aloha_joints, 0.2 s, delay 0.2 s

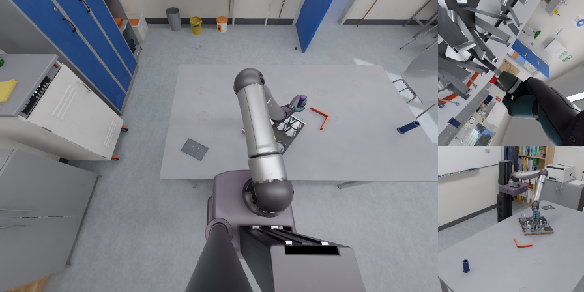R joints -10 76 -39 96 50 -46 -77, 575 -356 169, -2 -100 -8, 99 -1 -11, 0, tips 35 64 103, 20 37 69, 6 35 69, -9 31 65, -22 30 62. Torso joints 742. Base. Camera 2 155 845, 41 1 -91, 1 -100 0
[-0.176, 1.322, -0.680, 1.667, 0.873, -0.797, -1.348, 0.00, 0.035, 0.064, 0.103, 0.020, 0.037, 0.069, 0.006, 0.035, 0.069, -0.009, 0.031, 0.065, -0.022, 0.030, 0.062, 0.742, 0.000, 0.000, 0.000]

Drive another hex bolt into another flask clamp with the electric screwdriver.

[-0.184, 1.319, -0.685, 1.673, 0.885, -0.804, -1.356, 0.00, 0.034, 0.066, 0.101, 0.021, 0.045, 0.057, 0.005, 0.044, 0.059, -0.010, 0.041, 0.055, -0.021, 0.039, 0.049, 0.742, 0.000, 0.000, 0.000]
